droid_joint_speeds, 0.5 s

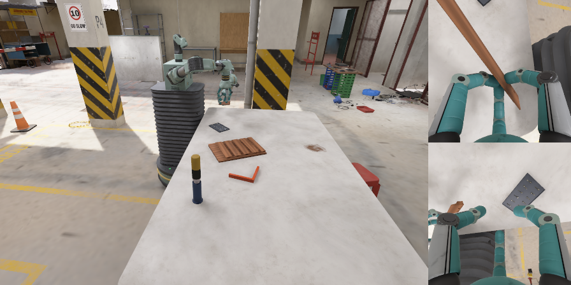R joints 123 49 -118 115 -99 91 -16, 439 -242 203, 1 4 -100, -67 -74 -4, 54, tips 0 -35 147, 30 18 147, -30 17 147. L joints 93 25 -109 105 -75 56 -104, 391 -29 87, -31 -52 -80, -80 -32 52, 6, tips 0 16 132, 5 -5 132, -7 -6 131. Torso joints 292. Base. Camera 584 -1882 702, -12 88 -47, 99 14 0

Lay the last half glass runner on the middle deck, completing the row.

[-0.07, -0.29, 0.15, -0.17, 0.14, -0.04, -0.76, 0.62, 0.000, 0.000, 0.000, 0.000, 0.000, 0.000, 0.000, 0.000, 0.000, -0.56, 0.09, 0.38, -0.10, 0.42, -0.46, 0.23, 1.00, 0.000, 0.000, 0.000, 0.000, 0.000, 0.000, 0.000, 0.000, 0.000, 0.000, 0.000, 0.000, 0.000]
